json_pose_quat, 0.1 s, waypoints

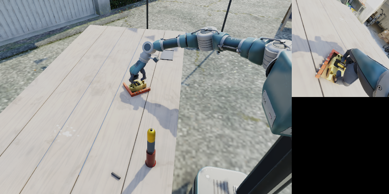R 657 -353 808, -8 4 -100, 76 65 -4, 19, tips 17 24 107, 18 71 108, 7 44 71, -10 41 63, -22 40 57. Base. Camera 426 527 1538, 15 -71 -69, -98 -20 -1
{"arm": {"position": [0.657, -0.353, 0.808], "rotation": [0.045, -0.417, -0.908, 0.000], "gripper": 0.019, "thumb": [0.017, 0.024, 0.107], "index": [0.018, 0.071, 0.108], "middle": [0.007, 0.044, 0.071], "ring": [-0.010, 0.041, 0.063], "little": [-0.022, 0.040, 0.057]}, "base": [0.000, 0.000, 0.000]}

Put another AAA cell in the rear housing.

{"arm": {"position": [0.639, -0.369, 0.824], "rotation": [0.032, -0.421, -0.906, 0.031], "gripper": 0.040, "thumb": [0.013, 0.008, 0.119], "index": [0.015, 0.084, 0.120], "middle": [0.006, 0.043, 0.074], "ring": [-0.010, 0.040, 0.066], "little": [-0.022, 0.040, 0.059]}}
